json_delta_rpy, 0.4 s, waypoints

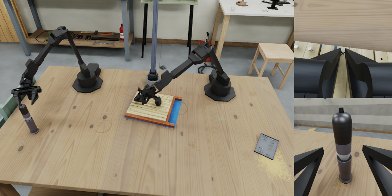R 473 -665 165, 91 33 -26, 34 -94 0, 60. L 249 -93 46, -13 -71 -69, -99 14 4, 6. Camera 1300 84 1005, -74 -7 -66, -10 100 0

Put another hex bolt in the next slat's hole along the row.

{"right": {"position": {"x": 0.0, "y": 0.3, "z": 0.2}}, "left": {"position": {"x": 4.3, "y": -0.3, "z": 0.2}, "rotation": {"roll": -4.2, "pitch": 1.6, "yaw": 1.6}, "grip": 0.03}}
